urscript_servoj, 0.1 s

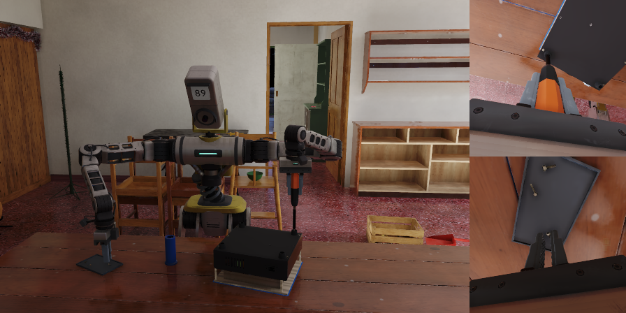R joints 95 60 -121 97 -91 64 123, 433 -333 34, 0 1 -100, -100 -7 0, 11. L joints 106 76 -83 113 -78 109 41, 358 351 282, 0 1 -100, 2 -100 -1, 27. Torso joints 372. Base. Camera 1741 262 702, -97 -9 -21, -9 100 -1
servoj([1.6617, 1.0495, -2.1050, 1.6992, -1.5822, 1.1089, 2.1410]) # right
rq_move(229) # right
servoj([1.8512, 1.3291, -1.4535, 1.9776, -1.3532, 1.9065, 0.7083]) # left
rq_move(192) # left
set_torso([0.372])
set_base([0.000, 0.000, 0.0000])

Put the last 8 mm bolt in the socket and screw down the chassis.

servoj([1.6720, 1.0391, -2.0973, 1.7186, -1.5822, 1.1251, 2.1689]) # right
servoj([1.8482, 1.3304, -1.4555, 1.9769, -1.3532, 1.9024, 0.7059]) # left
rq_move(238) # left
